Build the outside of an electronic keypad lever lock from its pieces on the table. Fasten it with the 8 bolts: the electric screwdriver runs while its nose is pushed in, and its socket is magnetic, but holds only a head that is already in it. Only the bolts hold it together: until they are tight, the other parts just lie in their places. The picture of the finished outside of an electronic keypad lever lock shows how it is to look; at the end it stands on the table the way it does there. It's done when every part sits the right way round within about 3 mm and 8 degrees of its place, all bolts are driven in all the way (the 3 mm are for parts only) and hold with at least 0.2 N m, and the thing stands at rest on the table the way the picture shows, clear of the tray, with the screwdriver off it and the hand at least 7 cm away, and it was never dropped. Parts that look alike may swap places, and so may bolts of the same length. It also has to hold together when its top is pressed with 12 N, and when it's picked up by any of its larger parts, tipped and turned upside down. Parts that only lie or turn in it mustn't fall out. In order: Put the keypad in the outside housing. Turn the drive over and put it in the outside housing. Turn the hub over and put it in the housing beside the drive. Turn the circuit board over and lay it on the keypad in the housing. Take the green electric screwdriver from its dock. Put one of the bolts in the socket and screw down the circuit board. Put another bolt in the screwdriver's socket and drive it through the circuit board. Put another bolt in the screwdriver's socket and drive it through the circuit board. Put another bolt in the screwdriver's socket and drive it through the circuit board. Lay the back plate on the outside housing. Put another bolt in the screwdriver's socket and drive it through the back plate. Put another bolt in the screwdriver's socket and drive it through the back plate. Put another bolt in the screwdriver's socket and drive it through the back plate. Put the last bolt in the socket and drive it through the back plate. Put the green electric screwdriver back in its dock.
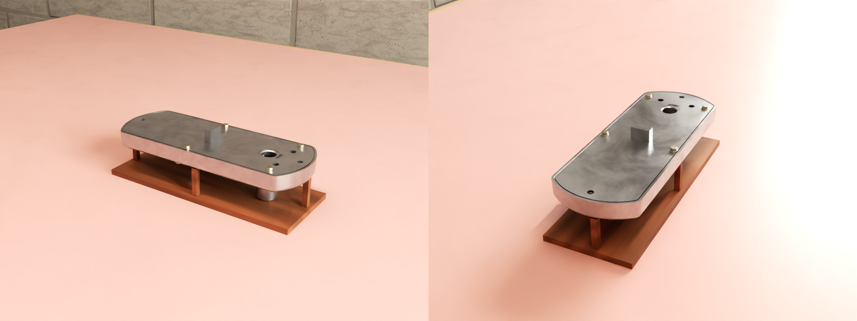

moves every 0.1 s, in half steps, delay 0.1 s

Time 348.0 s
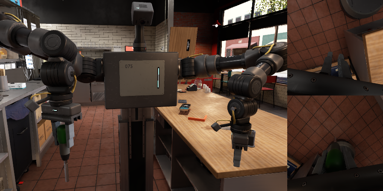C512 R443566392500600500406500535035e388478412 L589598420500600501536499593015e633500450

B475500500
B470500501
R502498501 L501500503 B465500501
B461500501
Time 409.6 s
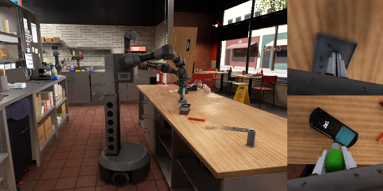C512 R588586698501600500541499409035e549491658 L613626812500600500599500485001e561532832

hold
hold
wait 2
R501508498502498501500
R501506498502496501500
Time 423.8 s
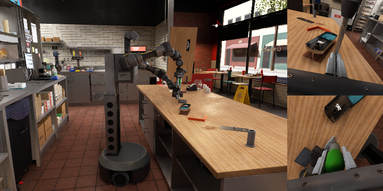C512 R588570740499600500428500430035e550483693 L587604739493523403400500507001e551550846

R500502500
hold
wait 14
R499500502500496500500
R499498502500490500500
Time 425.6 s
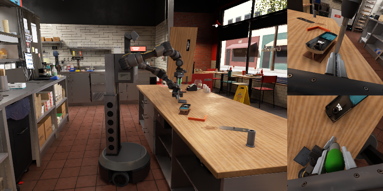C512 R587570740500600500431500428035e550483693 L587604739493523403400500507001e551550846

R499498502501480498500
R498500499501472498500
R498500499500466500500
R500500500500464500500
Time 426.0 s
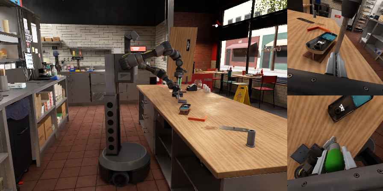C512 R587569740500600500439500420035e549482693 L587604740493523403400500507001e551550846

R500500500500464500500
R500500500500464500500
R500500500500464500500
R500500500500464500500
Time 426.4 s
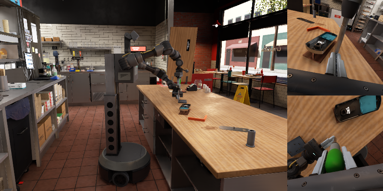C512 R587569740500600500461500408035e549481694 L587604740493523403400500507001e551550846

R498500499501464498500e494488503
R498500499501464498500
R498500499500464500500
R500498500500464500500
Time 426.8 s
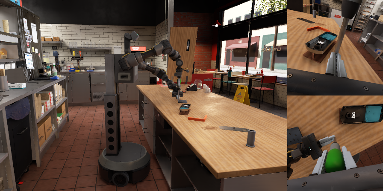C512 R587570740500600500485500401035e548479695 L587604739493523403400500507001e551550846

R500500500500464500500
R500500500500464500500
R500500500500466500500
R498500499500464500500
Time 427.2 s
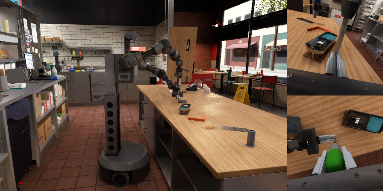C512 R587570740500600500510500400035e547477695 L587604739493523403400500507001e552550846

R498500499501464498500
R500500500500464500500
R500500500500466500500
R499500502500466500500
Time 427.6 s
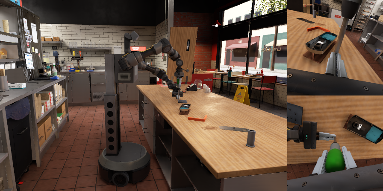C512 R587570739500600500534500406035e546476696 L587604739493523403400500507001e552550846

R499500502501476498500
R500500500500494500500e505508496
R500500500500506500500
R501500498
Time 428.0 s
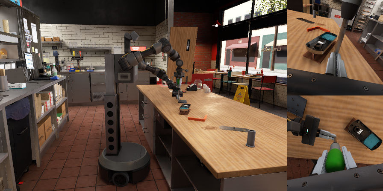C512 R587570740500600500548500413035e546476697 L587604740493523403400500507001e552550846

hold
hold
hold
hold
hold
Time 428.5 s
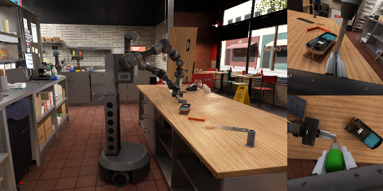C512 R588570740499600500546500411035e546476696 L587604739493523403400500507001e551550846

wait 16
L500500500500500500514
L500500500500500500509
hold
hold
hold
R498496499 L498496508
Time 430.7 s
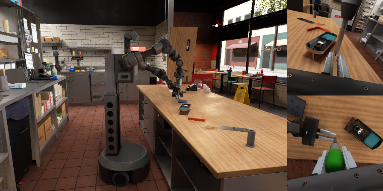C512 R588570740500600500546500411035e546477696 L587604739493523403400500507010e551550846

R499492497 L499494518
R500488488 L504492534503498504500
R501488478 L505492549506498510500
R503490465 L509492558512494525500
